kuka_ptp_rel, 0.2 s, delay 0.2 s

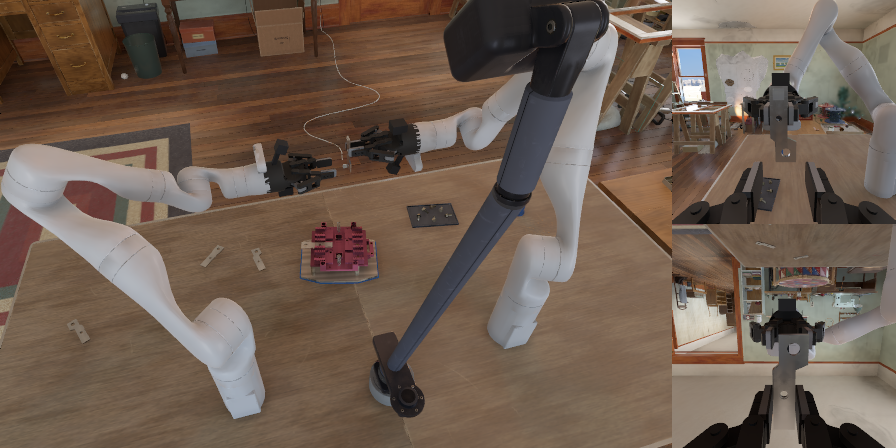R joints -24 36 -29 120 -83 75 -29, 428 -37 364, 0 100 0, -100 0 0, 19. L joints -45 60 -65 121 -66 42 147, 423 47 324, 0 -100 -1, -100 0 0, 38. Camera -408 223 989, 68 -17 -71, -25 -97 -1

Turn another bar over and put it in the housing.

R: GRIP(14.6)
